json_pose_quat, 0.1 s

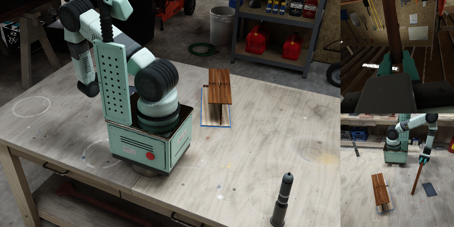R 272 252 241, 94 -34 7, 34 94 0, 24. Camera -927 -554 1003, 72 37 -58, 45 -89 -1
{"arm": {"position": [0.272, 0.252, 0.241], "rotation": [0.719, 0.116, 0.673, -0.127], "gripper": 0.024}}

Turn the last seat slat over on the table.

{"arm": {"position": [0.234, 0.266, 0.213], "rotation": [0.614, 0.136, 0.771, -0.105], "gripper": 0.000}}
